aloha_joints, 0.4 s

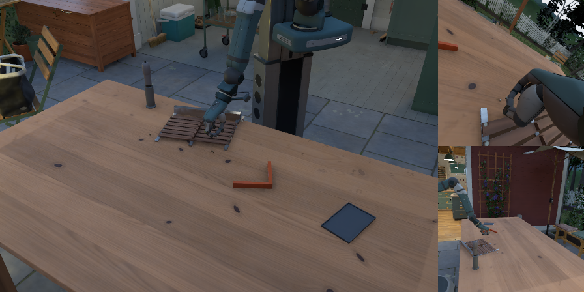R joints 69 59 101 -20 13, 298 -544 55, 15 -1 -99, 19 -98 4, 0, tips 18 39 106, 19 51 108, 7 45 63. Torso joints 710. Base. Camera 1489 -1066 880, -76 34 -55, 42 91 -1
[1.196, 1.033, 1.764, -0.349, 0.226, 0.00, 0.018, 0.039, 0.106, 0.019, 0.051, 0.108, 0.007, 0.045, 0.063, 0.710, 0.000, 0.000, 0.000]

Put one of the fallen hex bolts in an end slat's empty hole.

[1.337, 1.091, 1.618, -0.275, 0.343, 0.00, 0.018, 0.043, 0.104, 0.020, 0.046, 0.105, 0.007, 0.045, 0.063, 0.711, 0.000, 0.000, 0.000]
